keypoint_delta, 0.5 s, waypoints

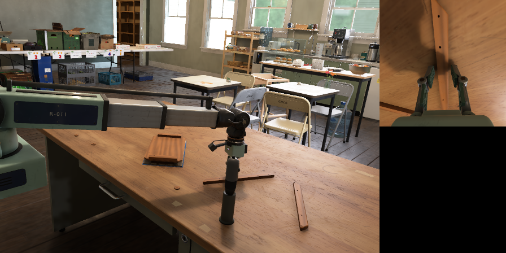R 198 551 1127, 0 100 0, -30 0 95, 38. Base. Camera 578, 2 31 95, 100 -6 0

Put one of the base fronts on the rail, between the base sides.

R500508500488500536512500464
